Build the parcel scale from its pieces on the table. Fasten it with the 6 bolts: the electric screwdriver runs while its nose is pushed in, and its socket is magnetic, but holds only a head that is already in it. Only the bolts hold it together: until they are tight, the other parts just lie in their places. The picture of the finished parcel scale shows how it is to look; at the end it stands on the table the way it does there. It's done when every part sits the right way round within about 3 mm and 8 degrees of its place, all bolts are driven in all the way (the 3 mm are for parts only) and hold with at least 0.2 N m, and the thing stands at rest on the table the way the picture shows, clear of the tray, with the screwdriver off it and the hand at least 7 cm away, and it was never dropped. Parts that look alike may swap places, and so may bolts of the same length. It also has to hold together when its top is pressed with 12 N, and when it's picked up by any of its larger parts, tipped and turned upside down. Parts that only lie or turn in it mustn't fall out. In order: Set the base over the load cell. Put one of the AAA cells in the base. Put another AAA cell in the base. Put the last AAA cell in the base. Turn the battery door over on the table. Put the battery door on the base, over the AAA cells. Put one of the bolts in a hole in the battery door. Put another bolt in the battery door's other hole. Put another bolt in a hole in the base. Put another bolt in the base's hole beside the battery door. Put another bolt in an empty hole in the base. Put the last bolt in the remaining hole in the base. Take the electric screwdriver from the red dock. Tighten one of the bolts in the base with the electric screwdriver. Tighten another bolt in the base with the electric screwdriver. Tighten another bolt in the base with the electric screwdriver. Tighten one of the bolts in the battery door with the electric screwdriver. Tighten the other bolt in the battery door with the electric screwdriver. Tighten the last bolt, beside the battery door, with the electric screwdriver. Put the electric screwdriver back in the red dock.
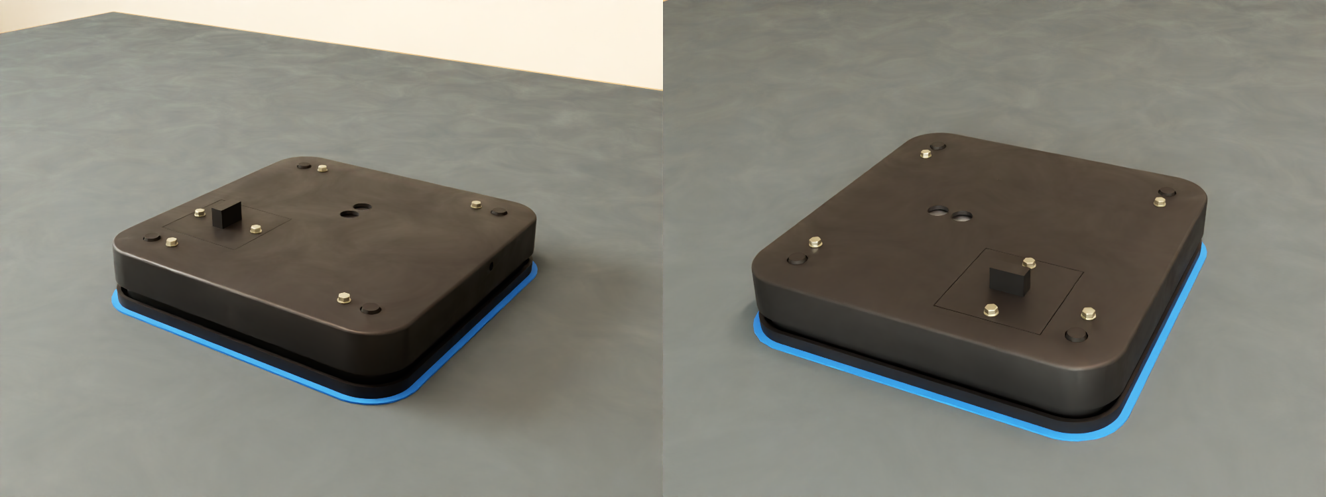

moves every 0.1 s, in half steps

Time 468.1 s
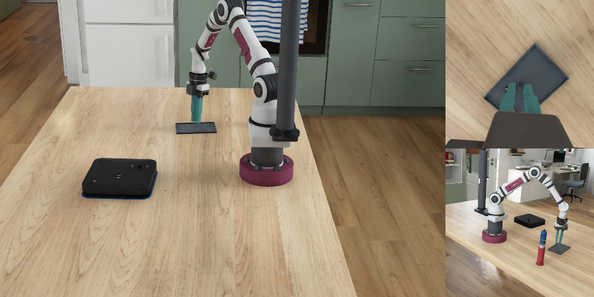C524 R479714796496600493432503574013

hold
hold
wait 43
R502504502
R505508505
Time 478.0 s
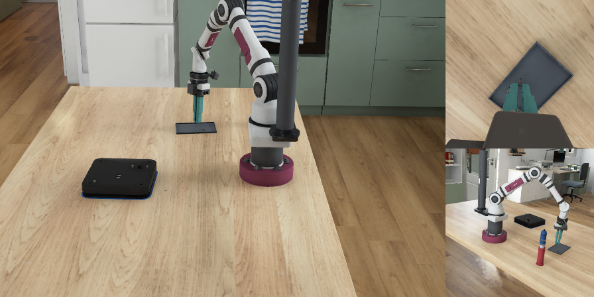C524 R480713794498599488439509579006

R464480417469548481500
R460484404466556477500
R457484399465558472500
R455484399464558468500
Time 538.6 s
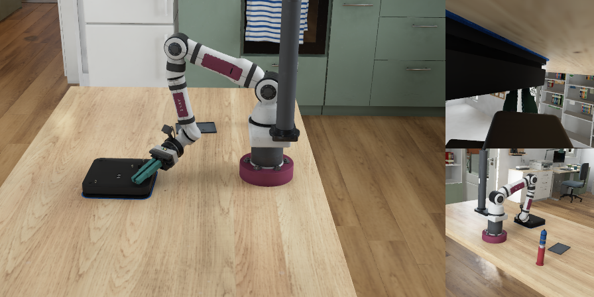C524 R443713670438528426576497435006

hold
hold
hold
hold
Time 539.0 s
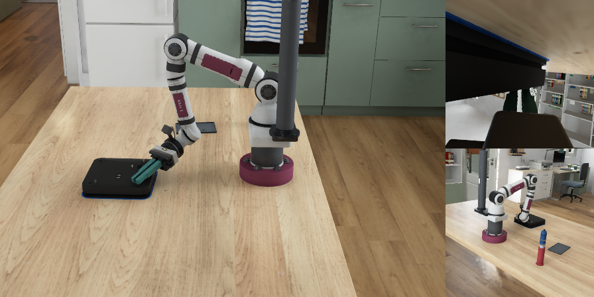C524 R442713670438528426576497435006

hold
hold
hold
hold
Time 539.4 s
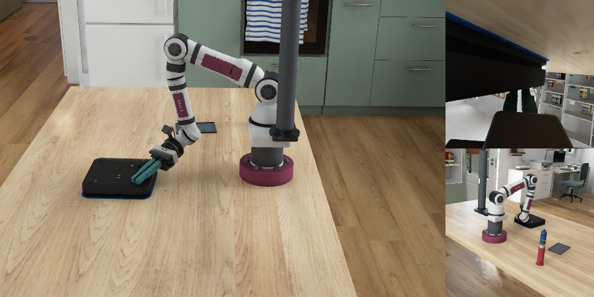C524 R442713670438528426576497435006

hold
hold
hold
hold
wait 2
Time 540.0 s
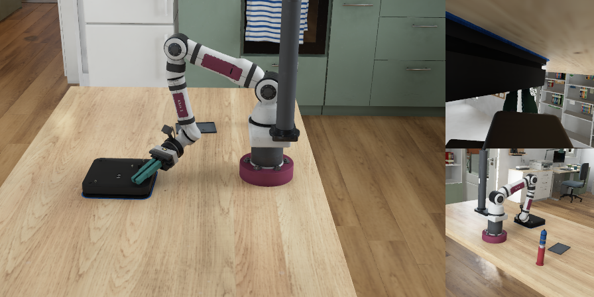C524 R442713670438528426576497435006

hold
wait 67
R500502500500500500514
R500502500500500500507
hold
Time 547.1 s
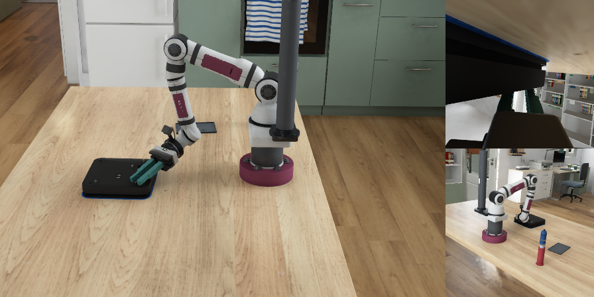C524 R442713670438528426576497435013

hold
hold
R500496500
R500490500
R502480500
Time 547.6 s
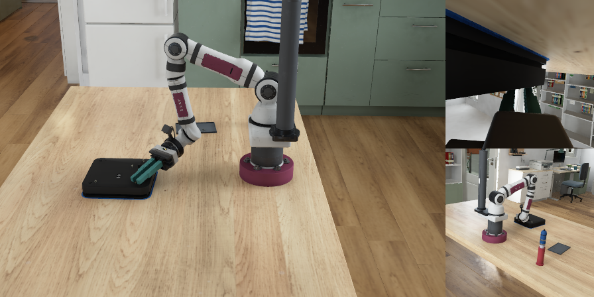C524 R443712670438528426576497435013

R502470502500500498503
R505466513501500494500
R511464529504500491500
R521472549505502485495
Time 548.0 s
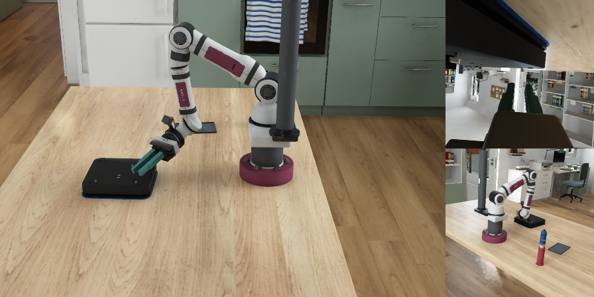C524 R444706673439531427576495435016

R527480567509504477500
R532490582512504472500
R536496593513506468500
R539502600515508466500
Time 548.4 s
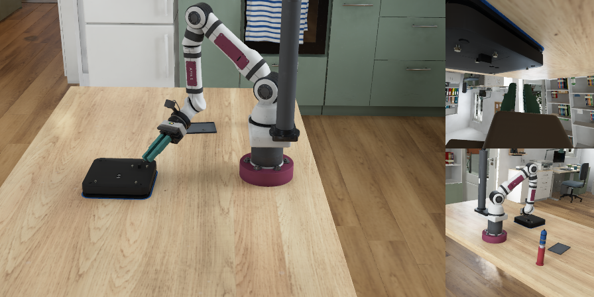C524 R451702689444547432572486432011

R541506600515508466500
R541510600515510466500
R541512600517510467500
R539512600519510467500
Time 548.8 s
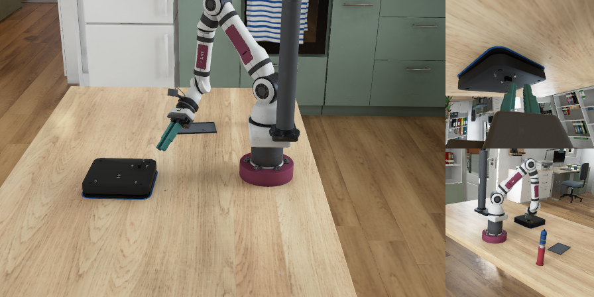C524 R459703709452565440563477425011

R539514602519512467500
R541516602519514467500
R541516602519514469500
R541518602520514469500
